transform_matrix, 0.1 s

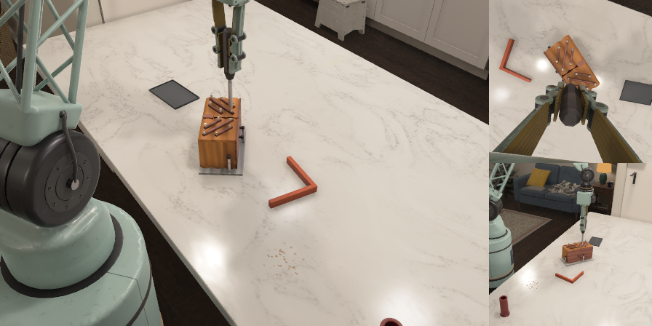R 613 -116 262, 1 0 -100, 50 87 1, 28. Base. Camera -384 -426 822, 73 20 -65, 26 -97 0
matrix: -0.865 0.502 0.008 0.613 0.502 0.865 0.004 -0.116 -0.005 0.007 -1.000 0.262; gripper: 0.028
base: 0.000 0.000 0.000

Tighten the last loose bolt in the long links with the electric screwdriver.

matrix: -0.865 0.501 0.008 0.625 0.501 0.865 0.003 -0.096 -0.005 0.007 -1.000 0.265; gripper: 0.000
